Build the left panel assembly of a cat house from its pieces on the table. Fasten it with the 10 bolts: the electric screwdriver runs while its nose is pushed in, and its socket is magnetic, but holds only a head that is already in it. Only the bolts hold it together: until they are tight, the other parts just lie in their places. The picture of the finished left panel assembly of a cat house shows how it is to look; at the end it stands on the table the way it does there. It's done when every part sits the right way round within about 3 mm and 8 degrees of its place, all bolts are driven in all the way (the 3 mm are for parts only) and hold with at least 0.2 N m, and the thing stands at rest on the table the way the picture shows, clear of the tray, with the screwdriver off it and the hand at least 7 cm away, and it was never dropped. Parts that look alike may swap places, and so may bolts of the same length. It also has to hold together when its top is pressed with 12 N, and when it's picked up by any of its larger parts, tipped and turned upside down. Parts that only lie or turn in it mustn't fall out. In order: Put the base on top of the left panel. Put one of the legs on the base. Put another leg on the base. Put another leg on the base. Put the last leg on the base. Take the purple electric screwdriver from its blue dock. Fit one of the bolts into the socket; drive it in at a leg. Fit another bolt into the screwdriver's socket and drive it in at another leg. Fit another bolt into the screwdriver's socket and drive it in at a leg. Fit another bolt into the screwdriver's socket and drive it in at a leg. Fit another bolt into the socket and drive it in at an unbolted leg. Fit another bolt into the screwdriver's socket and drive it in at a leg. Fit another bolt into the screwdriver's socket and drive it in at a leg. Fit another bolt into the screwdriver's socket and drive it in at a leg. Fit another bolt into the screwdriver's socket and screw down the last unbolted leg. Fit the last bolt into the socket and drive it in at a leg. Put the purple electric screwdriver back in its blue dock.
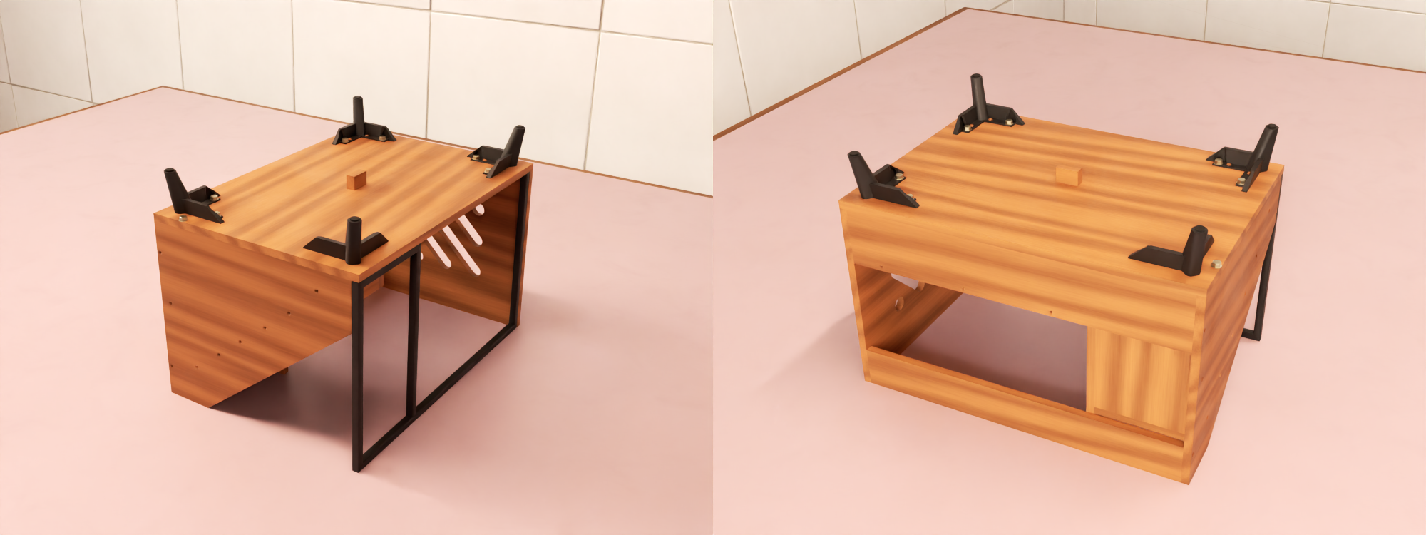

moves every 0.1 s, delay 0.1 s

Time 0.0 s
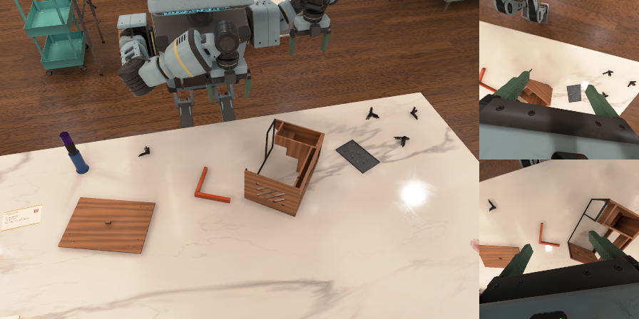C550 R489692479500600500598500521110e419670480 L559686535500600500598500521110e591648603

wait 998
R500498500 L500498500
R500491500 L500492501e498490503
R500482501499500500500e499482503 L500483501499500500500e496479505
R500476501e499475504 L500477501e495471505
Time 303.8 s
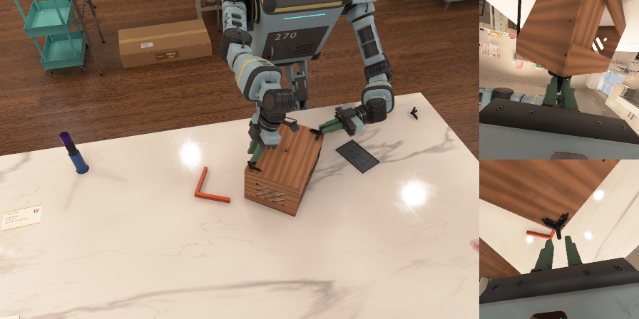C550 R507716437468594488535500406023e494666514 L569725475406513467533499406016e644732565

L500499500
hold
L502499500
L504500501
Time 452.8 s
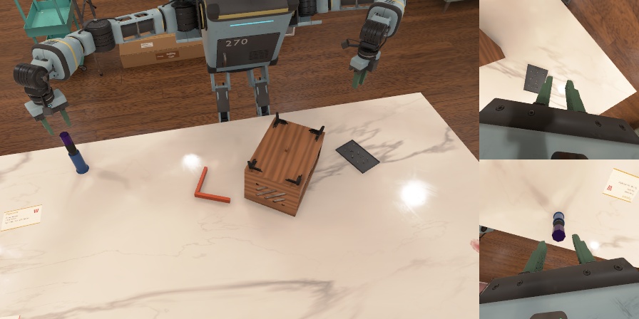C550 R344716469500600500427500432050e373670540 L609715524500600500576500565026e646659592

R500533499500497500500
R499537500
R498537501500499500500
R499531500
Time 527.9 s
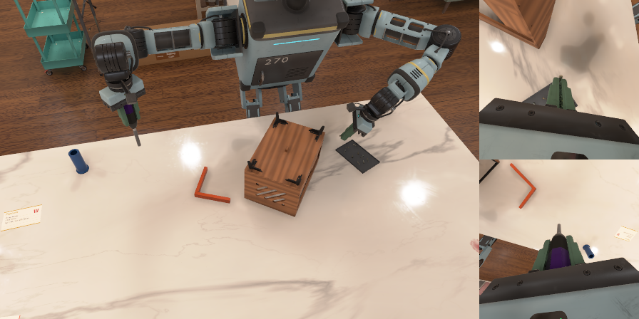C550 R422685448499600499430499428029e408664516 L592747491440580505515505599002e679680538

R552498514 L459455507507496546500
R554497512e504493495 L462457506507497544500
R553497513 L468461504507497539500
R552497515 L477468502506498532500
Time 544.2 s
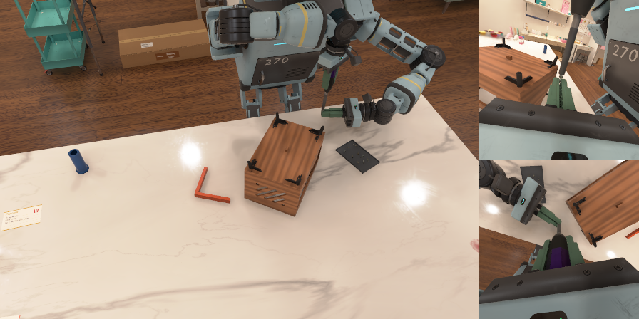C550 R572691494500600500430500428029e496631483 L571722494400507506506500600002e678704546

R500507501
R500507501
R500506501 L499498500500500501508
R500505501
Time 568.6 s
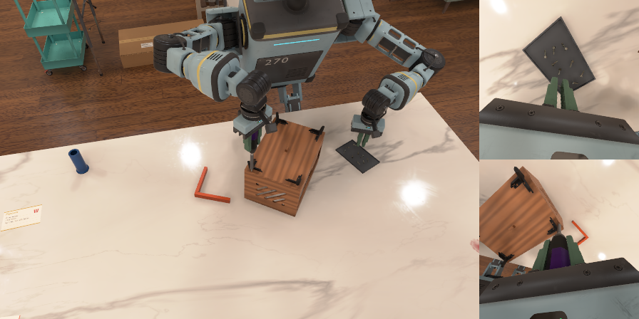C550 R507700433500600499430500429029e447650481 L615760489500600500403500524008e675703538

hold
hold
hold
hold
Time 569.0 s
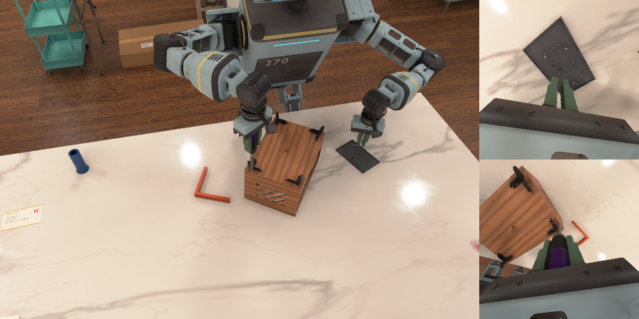C550 R507701433500600499430499428029e446650481 L615760489500600500403500524008e675703538

hold
R500500501501500500500
hold
hold
hold
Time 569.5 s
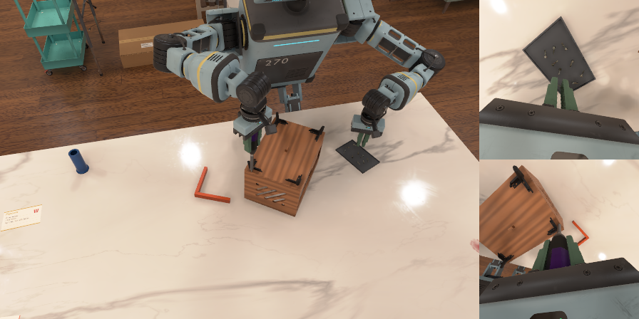C550 R507701433500600500430500429029e446650481 L615760489500600500403500524008e675703538

R500500500
R500502500
R500503500
R500503501
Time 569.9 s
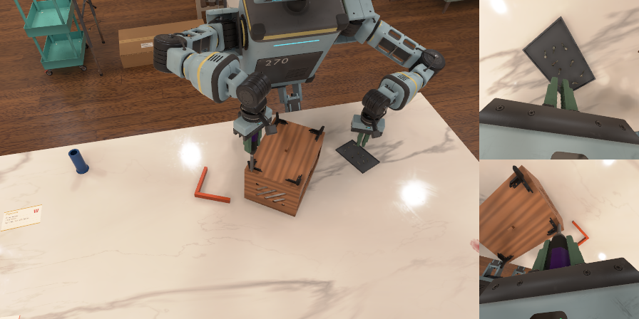C550 R507701433500600500430500428029e447651481 L615760489500600500403500524008e675703538

R500503501
hold
hold
hold
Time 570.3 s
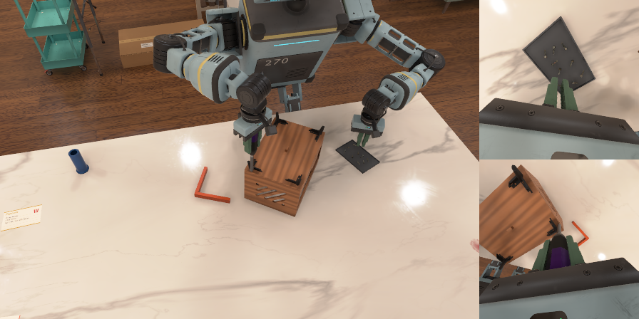C550 R507702433500600499430499428029e446651481 L615760489500600500403500524008e675703538

hold
R500503501e498511497
R500504501
hold
R500504500
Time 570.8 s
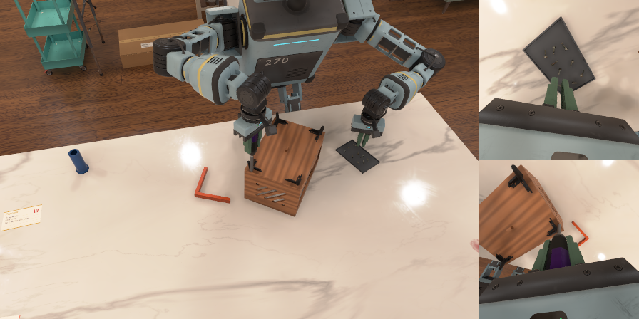C550 R507702433500600499430499428029e446653480 L615760489500600500403500524008e675703538

hold
R500504501 L500500500
R500505501
hold
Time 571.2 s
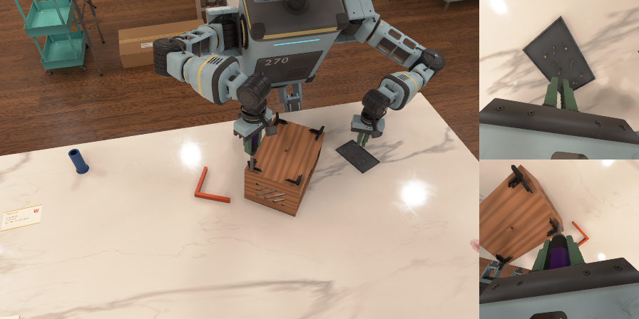C550 R507703433500600499430499428029e446653480 L615760489500600500403500524008e675703538

hold
hold
R500505501
hold
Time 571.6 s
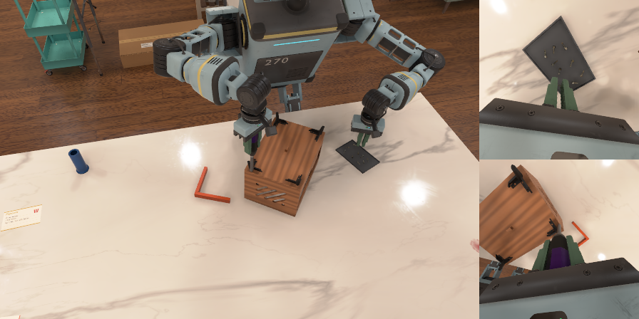C550 R507703433500600499430499428029e446654480 L615760489500600500403500524008e675703538

hold
hold
hold
R500505501
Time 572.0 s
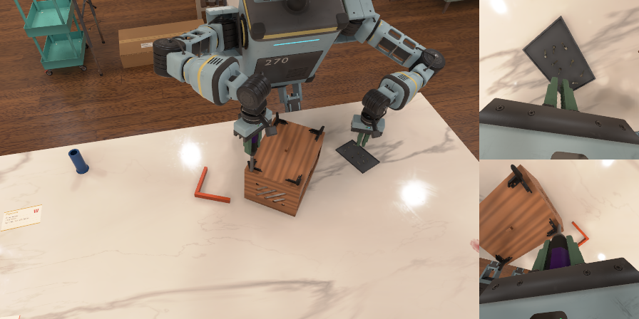C550 R507703433500600499430499428029e446654480 L615760489500600500403500524008e675703538

hold
hold
hold
hold
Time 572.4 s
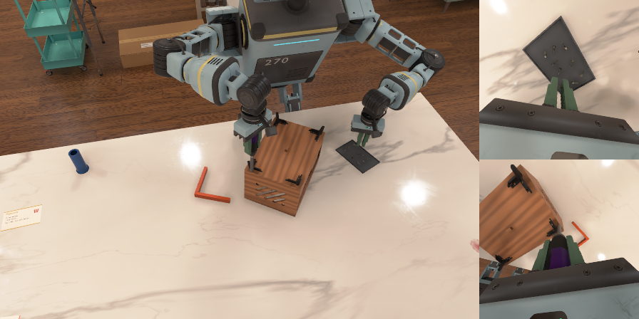C550 R507703433500600498430499428029e446654480 L615760489500600500403500524008e675703538

hold
R500505501
hold
hold
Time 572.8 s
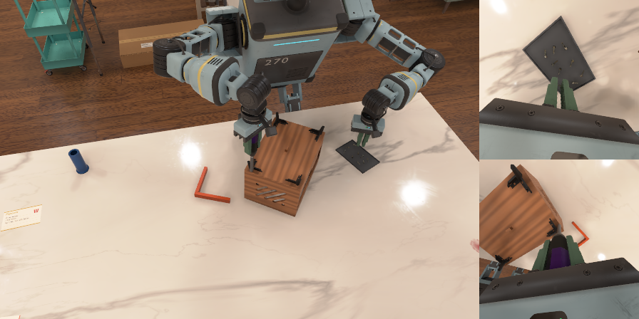C550 R507703433500600498430499428029e446654480 L615760489500600500403500524008e675703538

hold
hold
R500505501
hold
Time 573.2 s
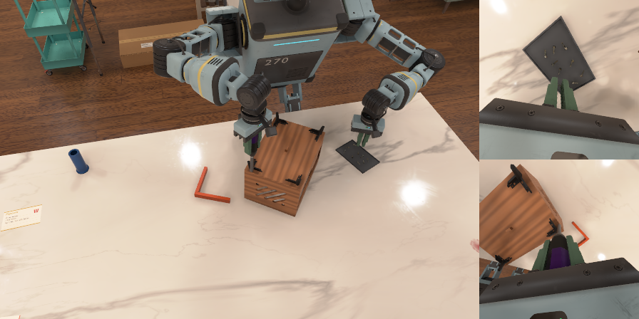C550 R507703433500600499430499428029e446654480 L615760489500600500403500524008e675703538

hold
hold
hold
R500505501
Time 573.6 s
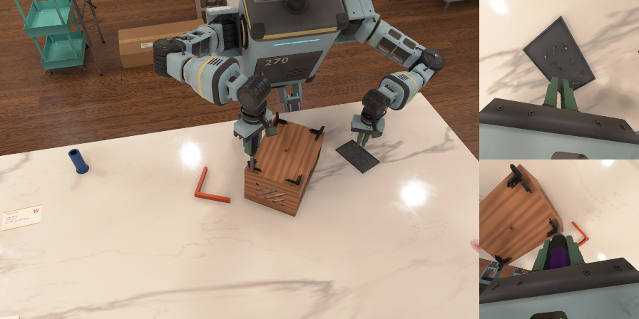C550 R507703433500600499430499428029e446654480 L615760489500600500403500524008e675703538

hold
hold
hold
hold
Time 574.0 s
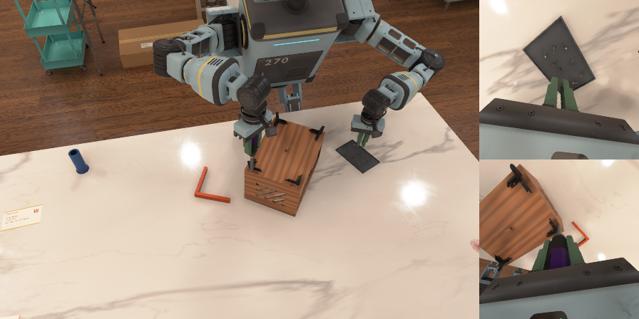C550 R507704433500600499430499428029e446654480 L615760489500600500403500524008e675703538

R500505501
hold
hold
hold
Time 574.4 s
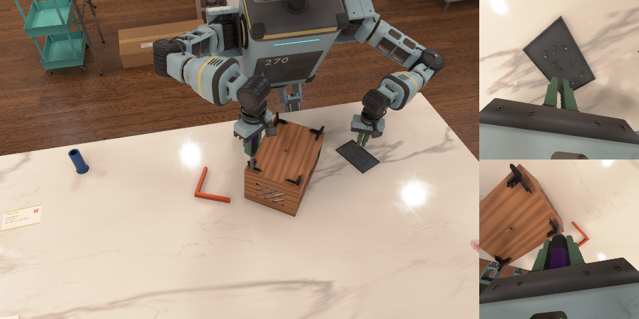C550 R507704433500600499430499428029e446654480 L615760489500600500403500524008e675703538

hold
R500505501
hold
hold
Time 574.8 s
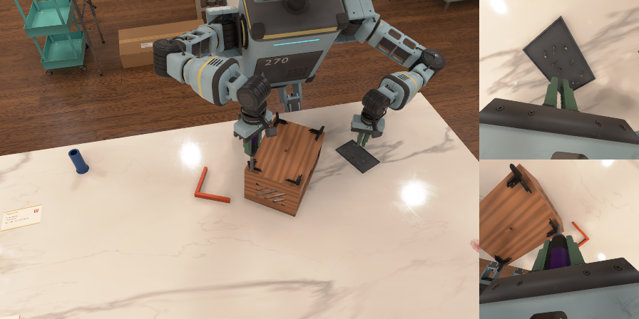C550 R507704433500600499430499428029e446654480 L615760489500600500403500524008e675703538

hold
hold
hold
R500505501
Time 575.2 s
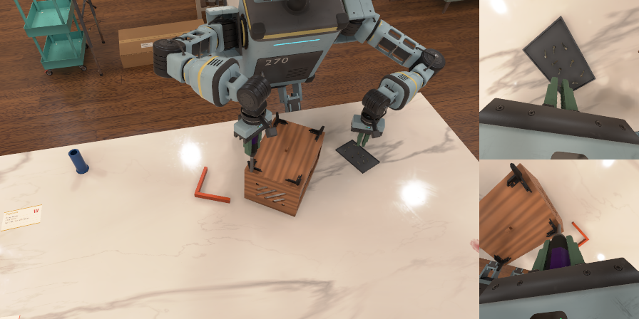C550 R507704433500600499430499428029e446654480 L615760489500600500403500524008e675703538

hold
hold
hold
hold
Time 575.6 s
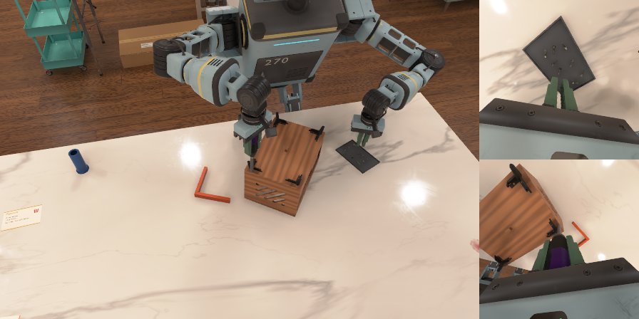C550 R507704433500600499430499428029e446654480 L615760489500600500403500524008e675703538

hold
L500501500
L500504499
L500507499
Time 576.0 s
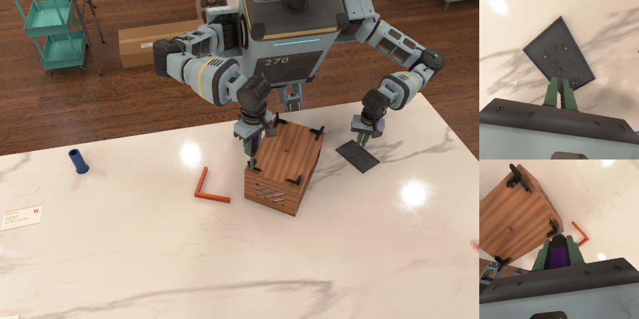C550 R507704433500600499430499428029e446654480 L615760489500600500403500524008e675703538

L501511499500499500500
L501513499500498500500
L499515499500498500500
L498515499
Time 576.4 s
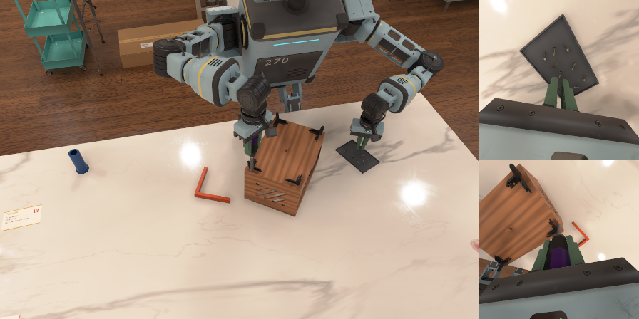C550 R507704433500600499430499428029e446654480 L616765488500600500402500522008e674705538

L499513500500499500500
L500509501
L501505500
L501503499
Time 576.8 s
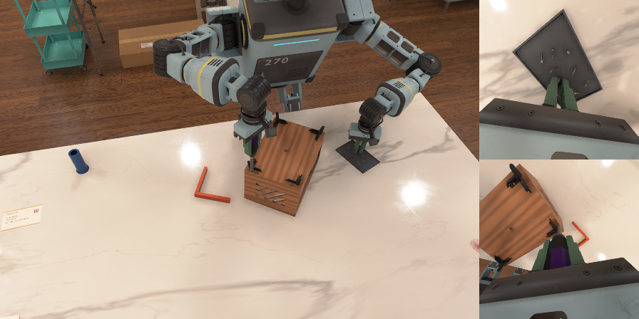C550 R507704433500600499430499428029e446654480 L615770488500600500402500521008e673707539

hold
L500501500500500500497
hold
hold
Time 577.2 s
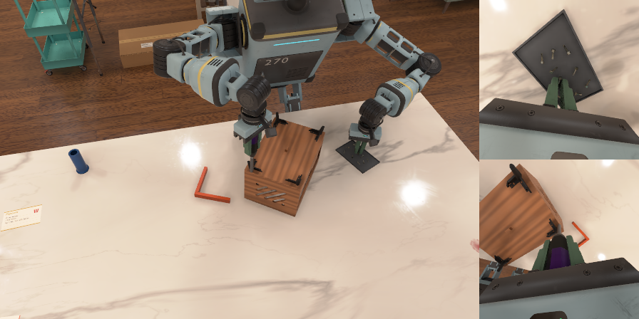C550 R507704433500600499430499428029e446654480 L615770488500600500402500521002e673707539

hold
hold
hold
hold
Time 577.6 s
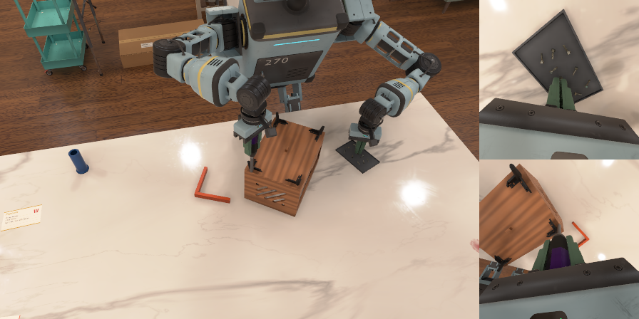C550 R507704433500600499430499428029e446654480 L615770488500600500402500521002e673707539

hold
hold
hold
hold
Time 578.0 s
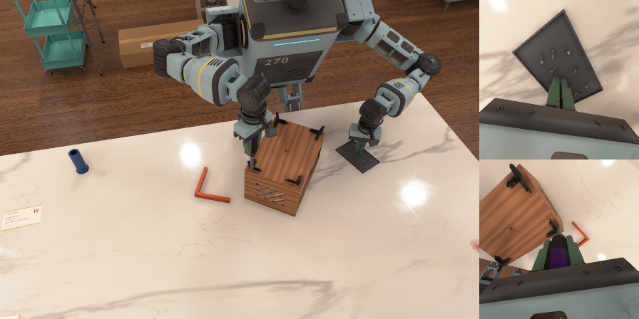C550 R507704433500600499430499428029e446654480 L615770488500600500402500521002e673707539

hold
hold
hold
hold
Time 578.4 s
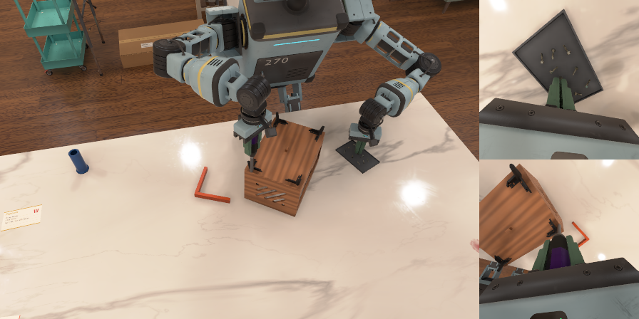C550 R507704433500600499430499428029e446654480 L615770488500600500402500521002e673707539

hold
hold
hold
hold
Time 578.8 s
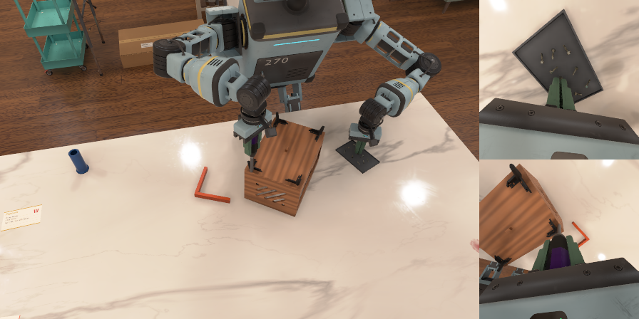C550 R507704433500600499430499428029e446654480 L615770488500600500402500521002e673707539

hold
hold
L500498500
L500495500
